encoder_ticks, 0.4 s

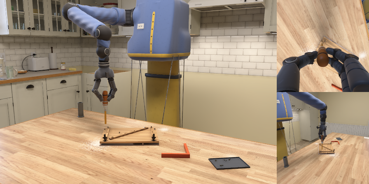R joints 91 9 -111 86 -70 4 16, 764 86 222, -3 -1 -100, -87 49 3, 19, tips 0 -25 175, 15 18 177, -15 14 176. Torso joints 893. Base. Camera 1844 991 523, -83 -52 -19, -53 85 0
3084,2148,782,3024,1255,2093,2235,19,0,-25,175,15,18,177,-15,14,176,893,0,0,2048

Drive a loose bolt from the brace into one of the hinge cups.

3072,2171,777,3043,1268,2076,2231,4,0,-5,167,15,-2,168,-15,1,171,893,0,0,2048
